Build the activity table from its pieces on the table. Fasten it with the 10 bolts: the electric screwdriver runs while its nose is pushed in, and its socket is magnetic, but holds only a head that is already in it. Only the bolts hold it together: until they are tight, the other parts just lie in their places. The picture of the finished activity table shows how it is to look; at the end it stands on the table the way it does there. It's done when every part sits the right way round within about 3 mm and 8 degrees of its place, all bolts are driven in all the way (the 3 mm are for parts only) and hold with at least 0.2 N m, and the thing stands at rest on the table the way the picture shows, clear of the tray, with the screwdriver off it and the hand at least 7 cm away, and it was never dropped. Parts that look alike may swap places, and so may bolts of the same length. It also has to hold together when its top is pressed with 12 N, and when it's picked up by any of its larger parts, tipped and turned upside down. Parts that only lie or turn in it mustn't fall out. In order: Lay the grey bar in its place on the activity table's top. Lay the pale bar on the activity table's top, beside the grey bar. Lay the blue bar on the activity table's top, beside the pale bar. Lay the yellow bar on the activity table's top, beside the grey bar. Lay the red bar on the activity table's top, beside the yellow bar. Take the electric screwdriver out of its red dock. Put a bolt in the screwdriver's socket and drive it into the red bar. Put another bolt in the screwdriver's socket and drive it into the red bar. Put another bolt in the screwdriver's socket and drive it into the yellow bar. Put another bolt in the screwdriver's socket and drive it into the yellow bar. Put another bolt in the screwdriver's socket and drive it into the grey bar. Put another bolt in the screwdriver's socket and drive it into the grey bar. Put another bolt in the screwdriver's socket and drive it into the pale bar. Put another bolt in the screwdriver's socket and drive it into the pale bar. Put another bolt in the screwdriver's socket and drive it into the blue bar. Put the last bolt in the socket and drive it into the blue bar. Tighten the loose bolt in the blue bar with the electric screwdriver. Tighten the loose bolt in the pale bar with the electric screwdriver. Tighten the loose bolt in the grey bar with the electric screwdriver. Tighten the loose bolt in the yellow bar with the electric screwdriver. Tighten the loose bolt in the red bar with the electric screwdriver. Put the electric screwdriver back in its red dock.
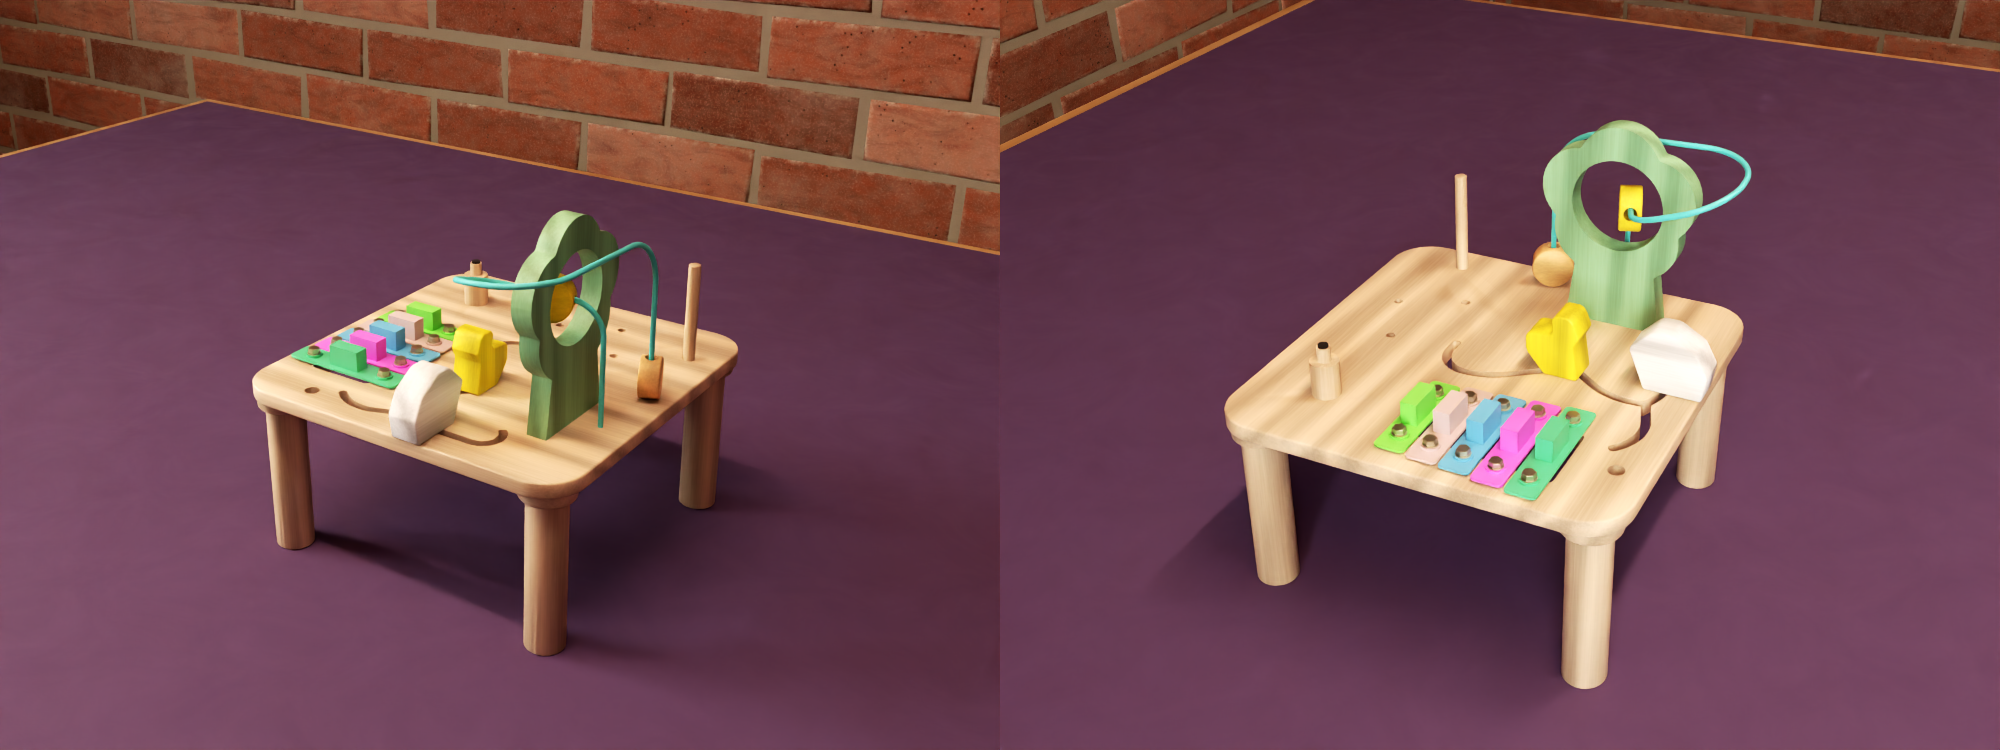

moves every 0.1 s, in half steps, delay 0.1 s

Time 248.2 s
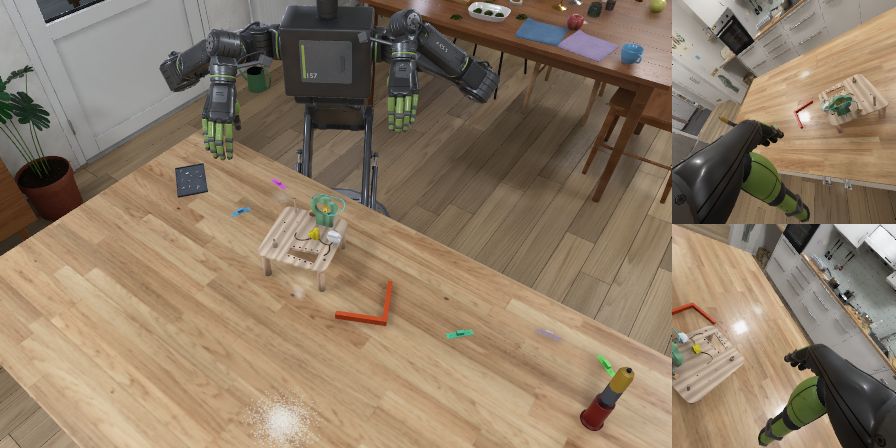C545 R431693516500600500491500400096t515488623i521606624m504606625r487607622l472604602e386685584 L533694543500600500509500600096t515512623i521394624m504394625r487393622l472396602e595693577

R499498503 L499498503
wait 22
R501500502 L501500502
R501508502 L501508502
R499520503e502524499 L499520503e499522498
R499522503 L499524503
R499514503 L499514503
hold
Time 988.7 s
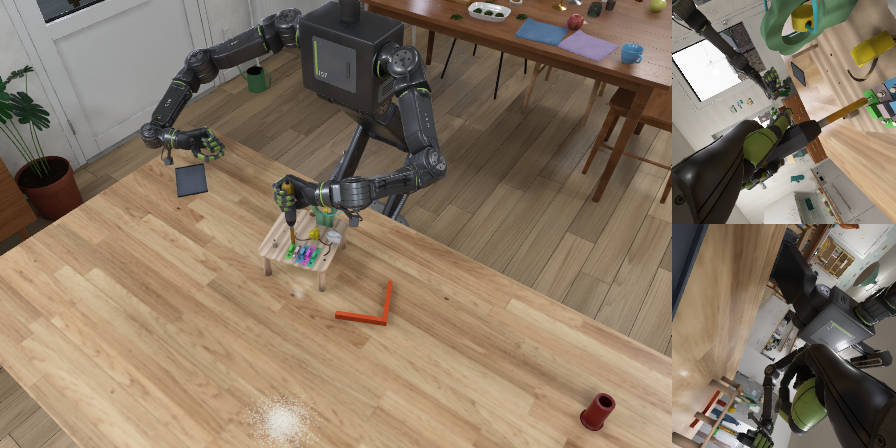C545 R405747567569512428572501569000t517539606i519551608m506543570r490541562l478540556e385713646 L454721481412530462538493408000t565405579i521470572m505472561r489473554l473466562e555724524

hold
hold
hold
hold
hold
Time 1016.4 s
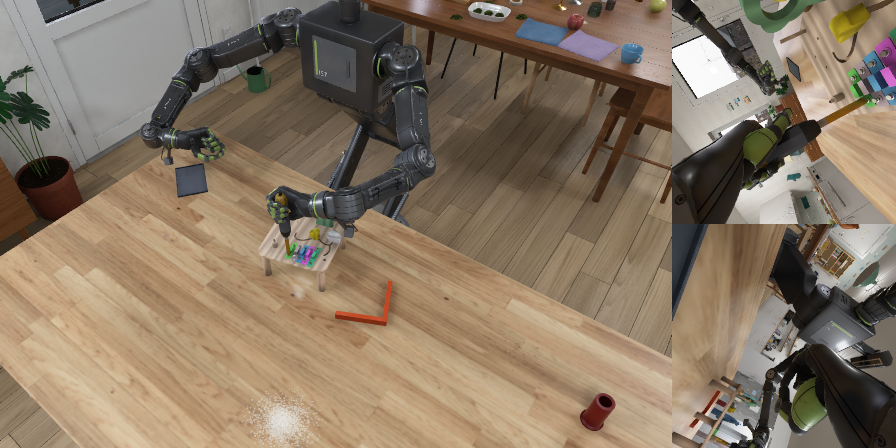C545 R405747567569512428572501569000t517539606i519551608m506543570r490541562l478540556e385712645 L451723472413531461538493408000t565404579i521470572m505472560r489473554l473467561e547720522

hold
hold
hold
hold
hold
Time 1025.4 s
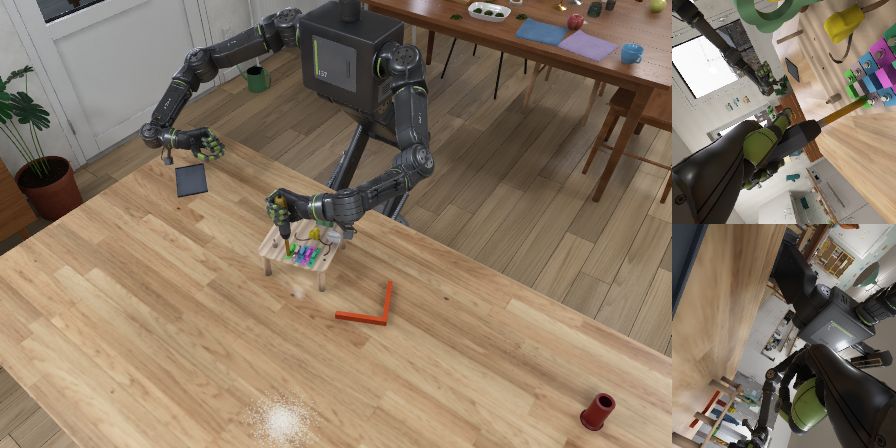C545 R405747567569512428572501569000t517539606i519551608m506543570r490541562l478540556e385713645 L451724472413532462538493408000t565404579i521470571m505472560r489473554l473467561e546720522

hold
hold
hold
L503504501
L502496504
L496490505499500498500
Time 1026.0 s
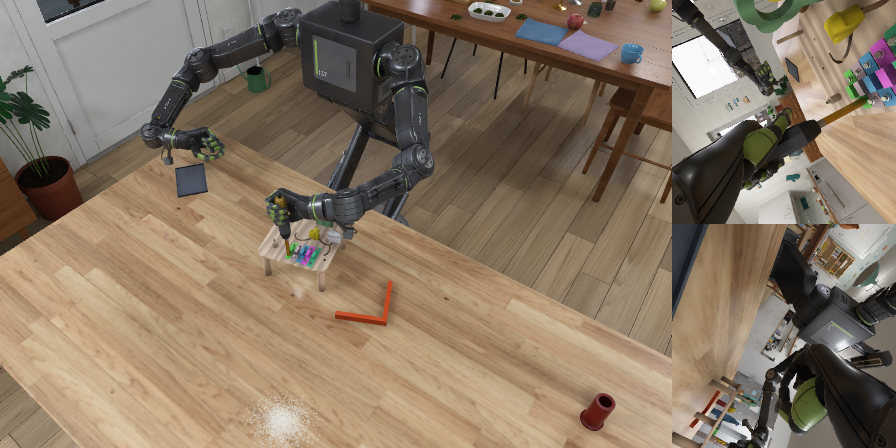C545 R405747567569512428572501569000t517539606i519551608m506543570r490541562l478540556e385713645 L451724472413532462538493408000t565404579i521470571m505472560r489473554l473467561e546720522

L479500504500500482500
L463508503501500470500
L458512506500500464500
L458514506499500462500
L458518506500500464500
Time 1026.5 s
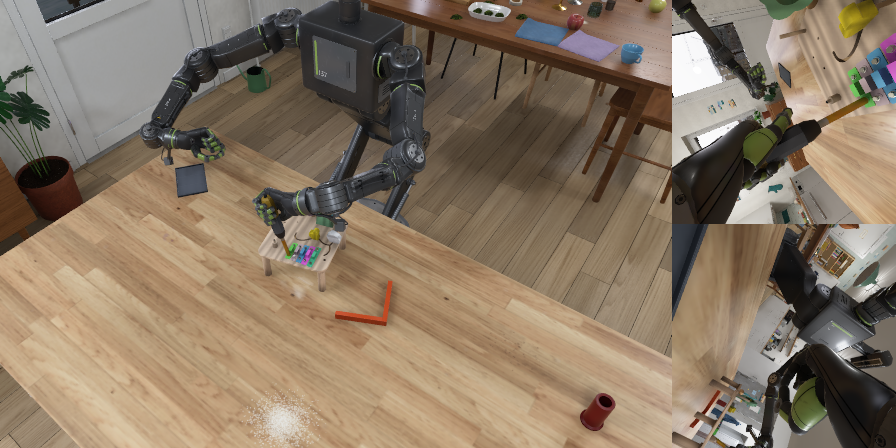C545 R405747567569512428572501569000t517539606i519551608m506543570r490541562l478540556e385712645 L444726472421548462536485408000t565404579i521470571m505472560r489473554l473467561e538713520

L466514504500500469500
L483496502500500482500r500499496
L498478501
L513474500501498506500
L523472502501498515500
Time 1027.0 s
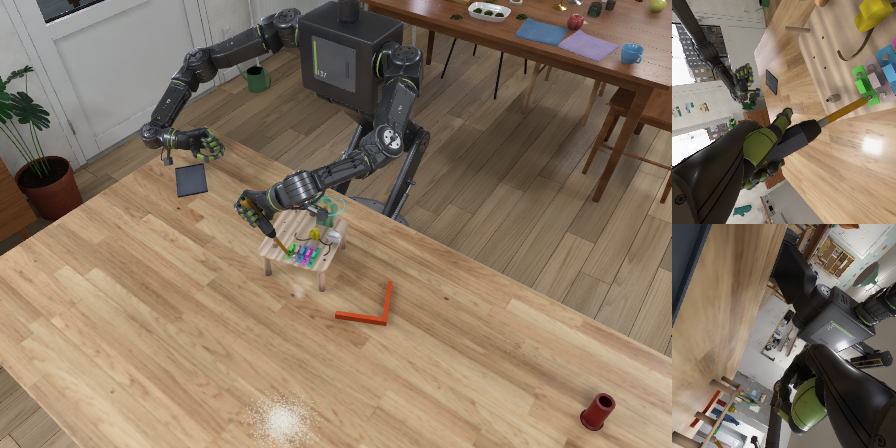C545 R405747567569512428572501569000t517539606i519551608m506543570r490541562l478540556e385712646 L438728472433564462531478408000t565404579i521470571m505472560r489473554l473467561e525703521

L535474498500500522500
L545474495500500527500
L553476493500500531500
L552480496500500531500e562536502
L545490500501500529500
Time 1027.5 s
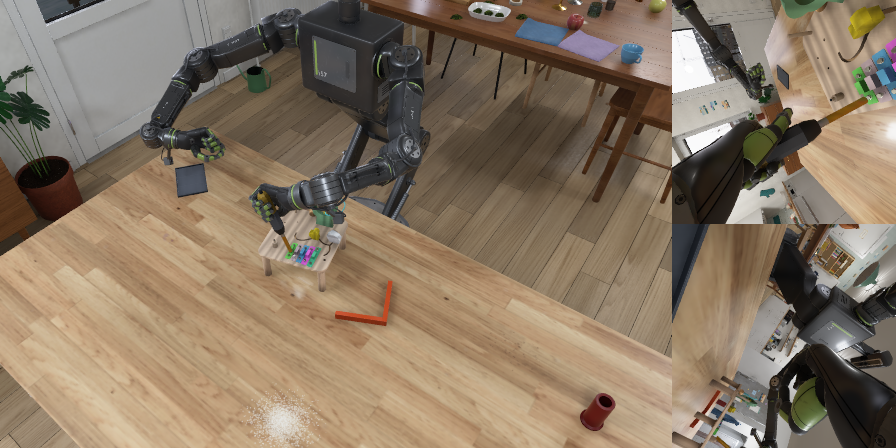C545 R405747567569512428572501569000t517539606i519551608m506543570r490541562l478540556e385712646 L446722471421548461536485408000t565404579i521470571m505472560r489473554l473467561e539711520

L537498502501500524500
L525500501500500518500
L514500502499500512500
hold
hold
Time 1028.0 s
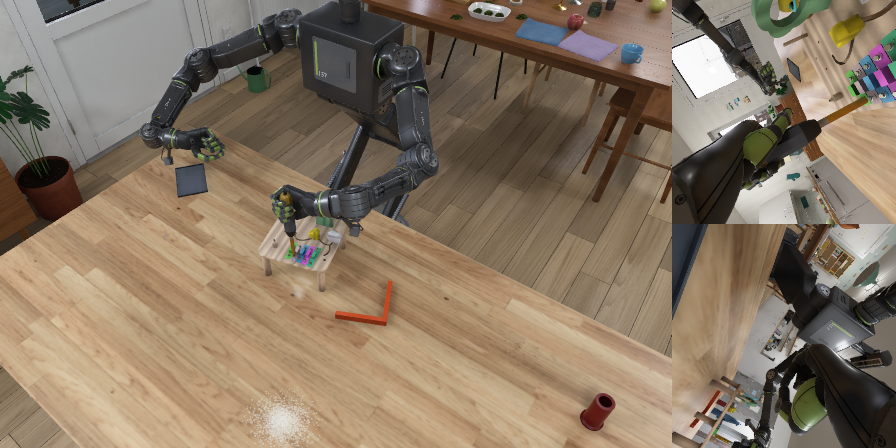C545 R405747567569512428572501569000t517539606i519551608m506543570r490541562l478540556e385713646 L455720470413531461538492408000t565404579i521470571m505472560r489473554l473467561e549719522

hold
L502498504
hold
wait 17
L503498501
L502500499502502499500
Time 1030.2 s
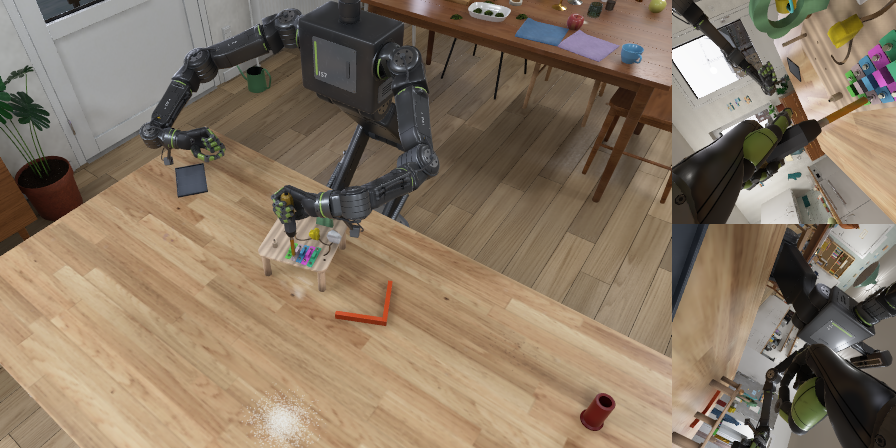C545 R405747567569512428572501569000t517539606i519551608m506543570r490541562l478540556e385713646 L455721470413531461539492408000t565404579i521470571m505472560r489473554l473467561e549719522

L501502502
L499502503
L502502504
L501502502
hold
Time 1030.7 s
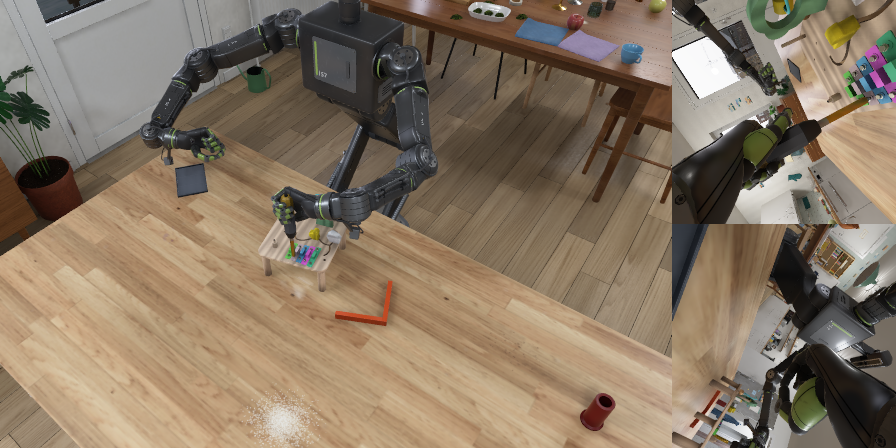C545 R405747567569512428572501569000t517539606i519551608m506543570r490541562l478540556e385713646 L455722470413531462538493408000t565404579i521470571m505472560r489473554l473467561e548719522

L499502503
L501504502
L503504501
L504504503
L503502505
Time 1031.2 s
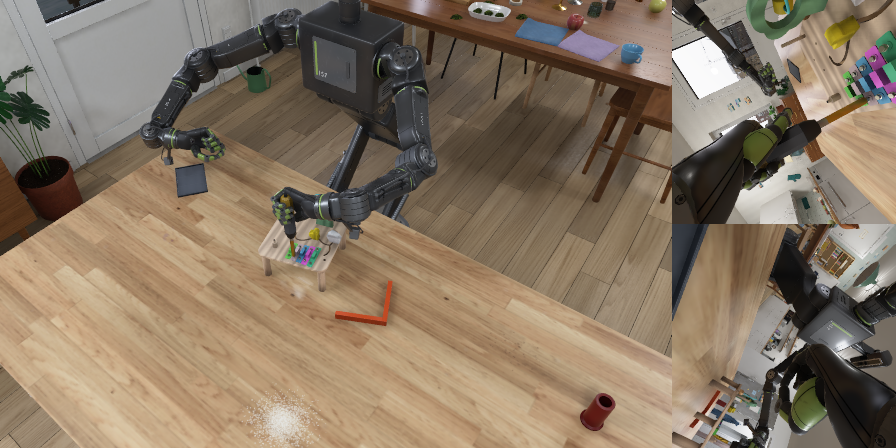C545 R405747567569512428572501569000t517539606i519551608m506543570r490541562l478540556e385713645 L454722470413532462538493408000t565404579i521470571m505472560r489473554l473467561e548719522

L501502502
hold
L503502501
hold
L503504501
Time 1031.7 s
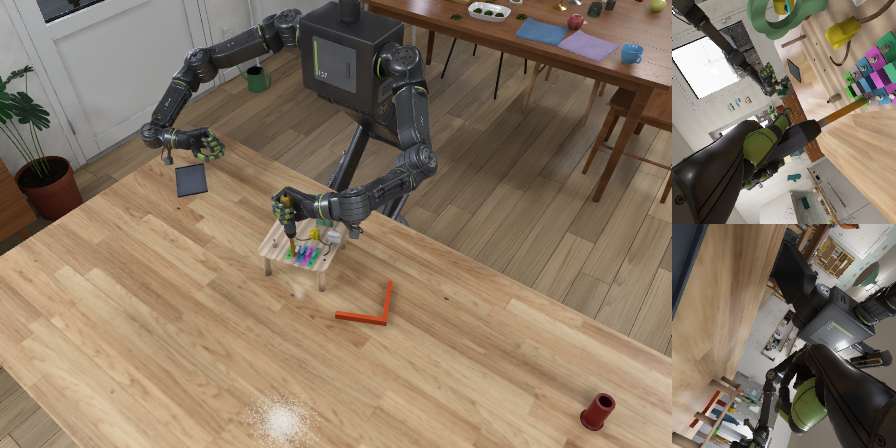C545 R405747567569512428572501569000t517539606i519551608m506543570r490541562l478540556e385713645 L454722470413532462538493408000t565404579i521470571m505472560r489473554l473467561e548719522

hold
hold
hold
hold
hold
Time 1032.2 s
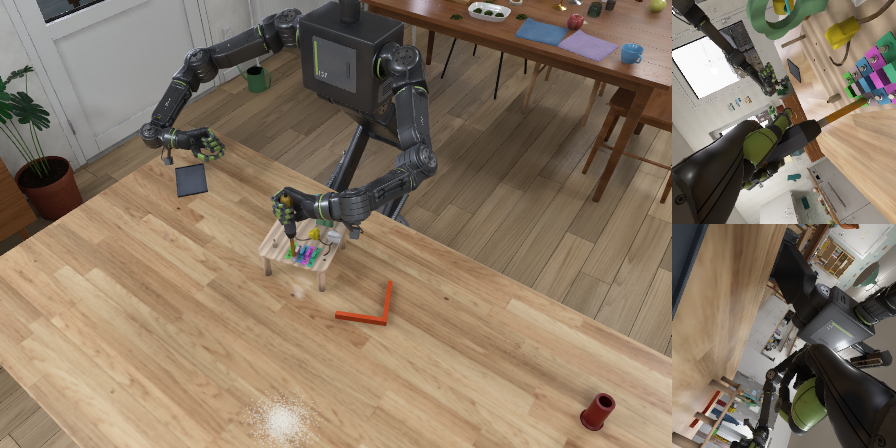C545 R405747567569512428572501569000t517539606i519551608m506543570r490541562l478540556e385713645 L454722470413532462538493408000t565404579i521470571m505472560r489473554l473467561e548719522

hold
hold
hold
hold
hold
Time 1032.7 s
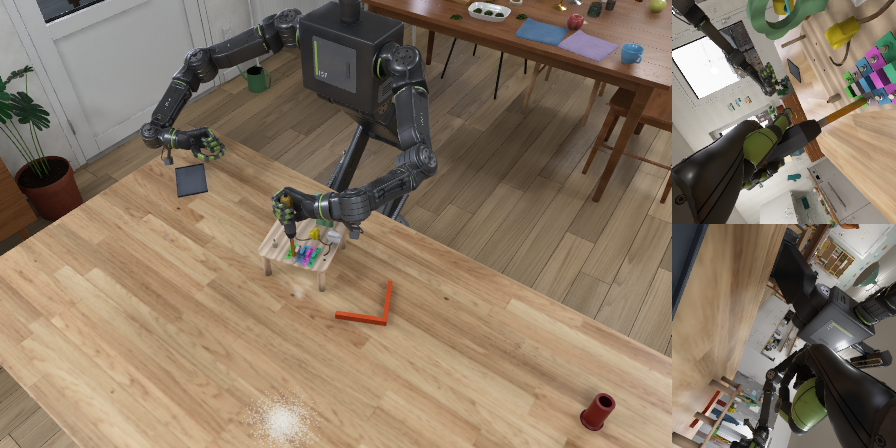C545 R405747567569512428572501569000t517539606i519551608m506543570r490541562l478540556e385713645 L454722470413532462538493408000t565404579i521470571m505472560r489473554l473467561e548719522

hold
hold
hold
hold
hold
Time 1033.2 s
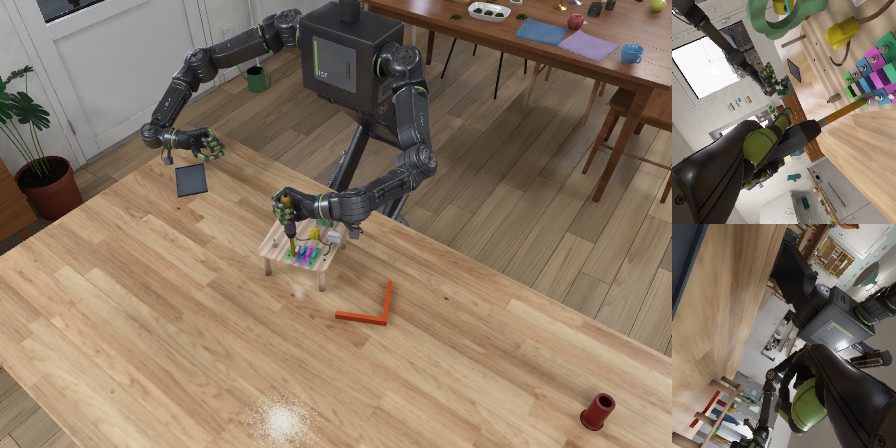C545 R405747567569512428572501569000t517539606i519551608m506543570r490541562l478540556e385713645 L454722470413532462538493408000t565404579i521470571m505472560r489473554l473467561e548719522

hold
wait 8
L504502498
L504500498
L504500503
L503500505
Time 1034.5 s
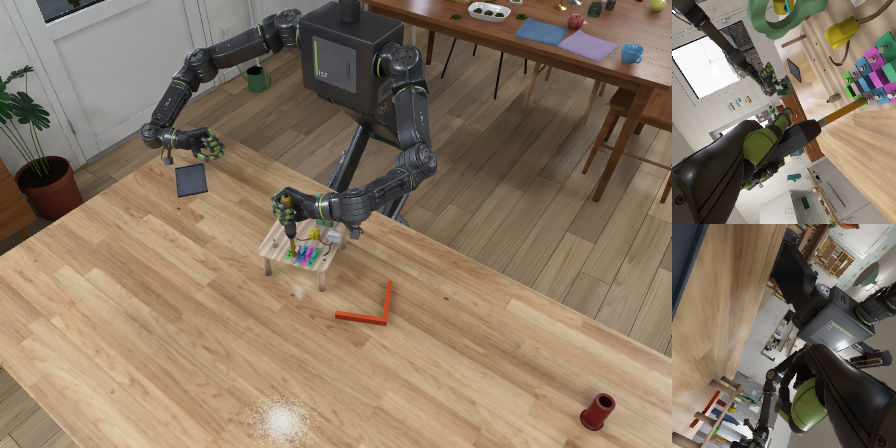C545 R405747567569512428572501569000t517539606i519551608m506543570r490541562l478540556e385713645 L455722470413532462538493408000t565404579i521470571m505472560r489473554l473467561e548719522

L502500504
L501500502
hold
L504502503
L502502504
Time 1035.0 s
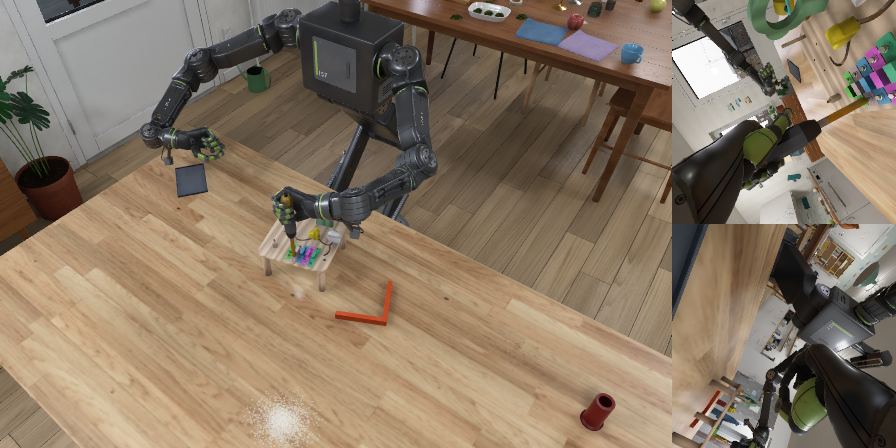C545 R405747567569512428572501569000t517539606i519551608m506543570r490541562l478540556e385713646 L455722470413532462538493408000t565404579i521470571m505472560r489473554l473467561e548719522

hold
L501504502
L503504501
hold
hold
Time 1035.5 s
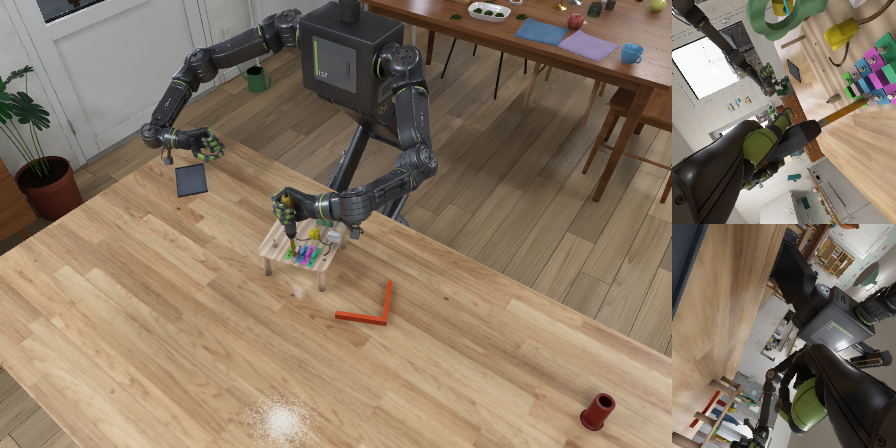C545 R405747567569512428572501569000t517539606i519551608m506543570r490541562l478540556e385713646 L455722470413531462538493408000t565404579i521470571m505472560r489473554l473467561e548719522

hold
hold
hold
hold
hold
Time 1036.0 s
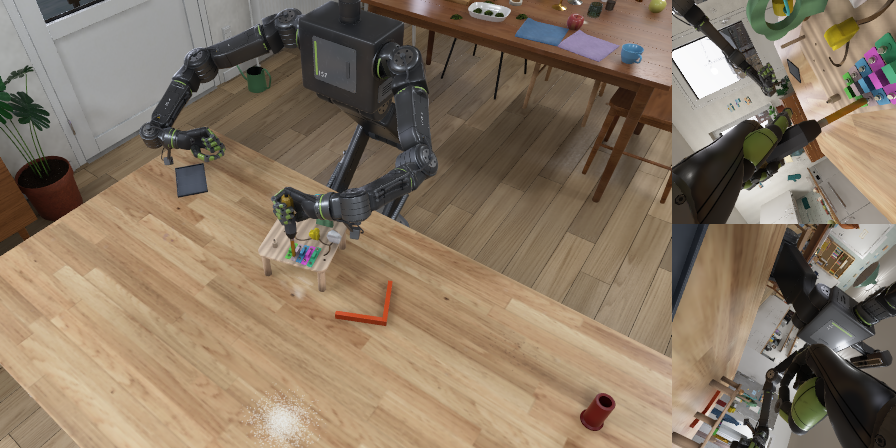C545 R405747567569512428572501569000t517539606i519551608m506543570r490541562l478540556e385713645 L455722470413531462538493408000t565404579i521470571m505472560r489473554l473467561e548719522

hold
hold
hold
hold
hold
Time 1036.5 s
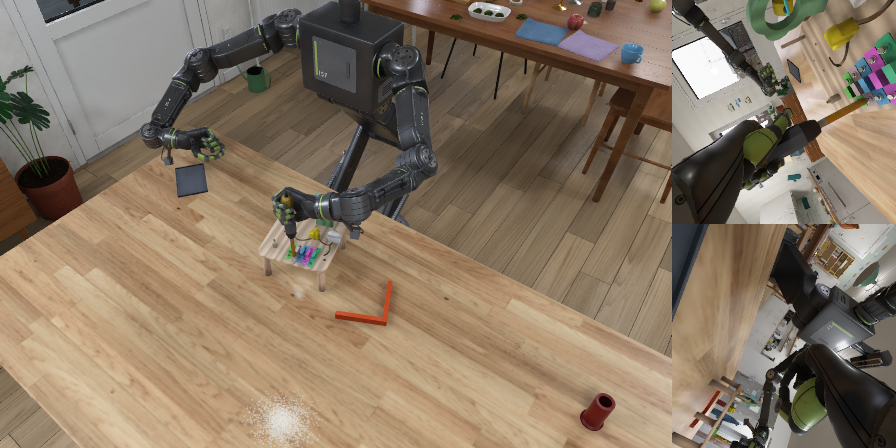C545 R405747567569512428572501569000t517539606i519551608m506543570r490541562l478540556e385713645 L455722470413531462538493408000t565404579i521470571m505472560r489473554l473467561e548719522

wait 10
L503502501
L502500499
L501498502
hold
L499500503
hold
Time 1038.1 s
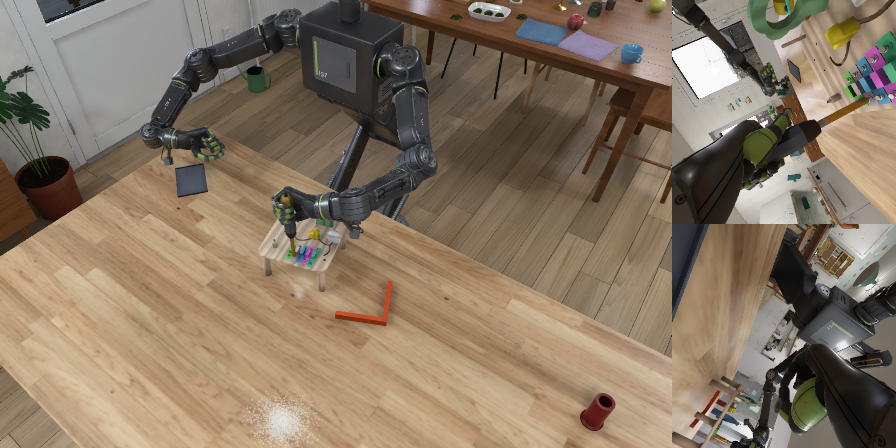C545 R405747567569512428572501569000t517539606i519551608m506543570r490541562l478540556e385713645 L455722470413532462538493408000t565404579i521470571m505472560r489473554l473467561e548719522

L500500500
L504500500
L503500501
L499500503
L499502503
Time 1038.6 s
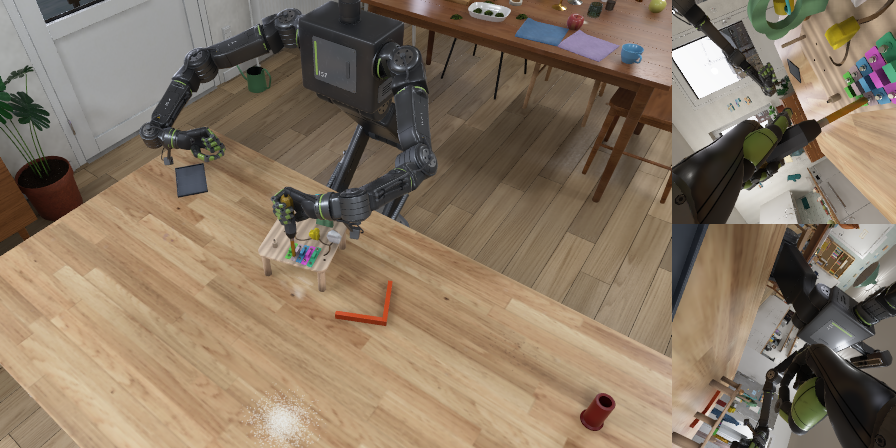C545 R405747567569512428572501569000t517539606i519551608m506543570r490541562l478540556e385713646 L455722470413532462538493408000t565404579i521470571m505472560r489473554l473467561e548719522

L500504500
hold
hold
L501502502498500501500
hold
